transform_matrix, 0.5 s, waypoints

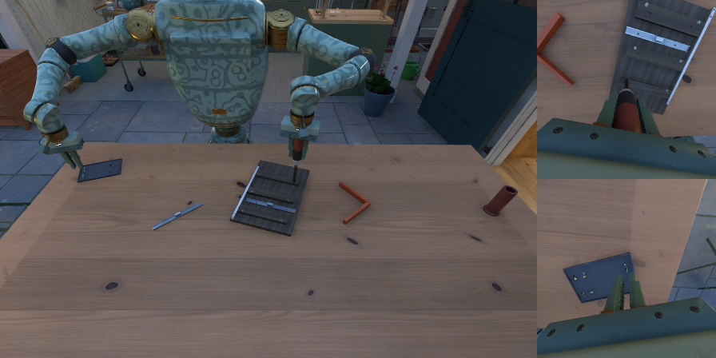R 396 -498 59, 0 0 -100, 32 -95 0, 10. L 442 297 157, 0 -1 -100, -26 -96 0, 32. Base. Camera 1119 200 690, -72 0 -69, 0 100 1
right matrix: 0.949 0.317 0.000 0.396 0.317 -0.949 0.001 -0.498 0.000 -0.001 -1.000 0.059; gripper: 0.010
left matrix: 0.964 -0.264 0.003 0.442 -0.264 -0.964 -0.006 0.297 0.004 0.005 -1.000 0.157; gripper: 0.032
base: 0.000 0.000 0.000

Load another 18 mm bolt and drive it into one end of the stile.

right matrix: 0.948 0.317 -0.001 0.396 0.317 -0.948 0.000 -0.497 -0.001 -0.001 -1.000 0.059
left matrix: 0.964 -0.265 0.003 0.442 -0.265 -0.964 -0.009 0.296 0.005 0.008 -1.000 0.151; gripper: 0.022
